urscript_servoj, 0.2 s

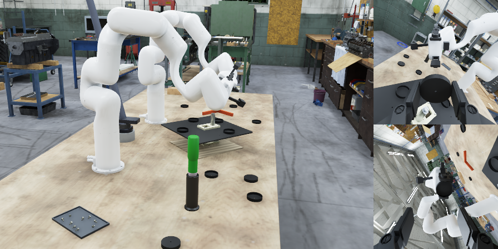R joints 58 9 -52 133 99 91 -18, 471 -34 290, 0 100 0, -50 0 -87, 72. L joints 15 5 -19 136 86 92 -111, 456 108 270, -1 -100 -4, -86 -1 51, 51. Camera 630 -1581 596, -19 94 -29, 98 21 2
servoj([1.0176, 0.1494, -0.9134, 2.3290, 1.7287, 1.5838, -0.3223]) # right
rq_move(48) # right
servoj([0.2611, 0.0835, -0.3296, 2.3808, 1.5024, 1.6104, -1.9301]) # left
rq_move(109) # left

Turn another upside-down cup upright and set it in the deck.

servoj([0.3040, 0.0935, -0.2788, 2.3563, 1.6036, 1.5718, -1.9179]) # left
rq_move(136) # left
